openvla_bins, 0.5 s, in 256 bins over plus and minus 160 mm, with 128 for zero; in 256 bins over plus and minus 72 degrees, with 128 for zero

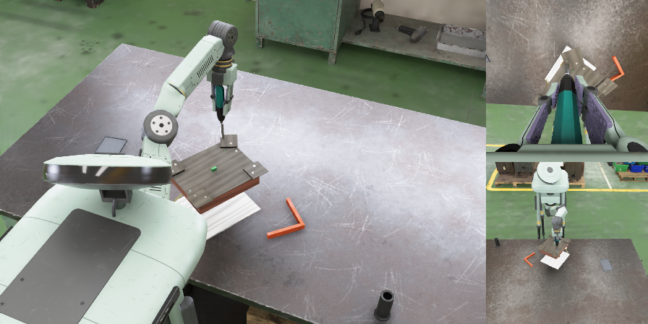R -71 -179 1794, -4 82 57, 94 22 -25, 27. Base. Camera 1448, -1 -73 -69

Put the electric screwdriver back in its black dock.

128 128 128 128 128 128 1 121 106 128
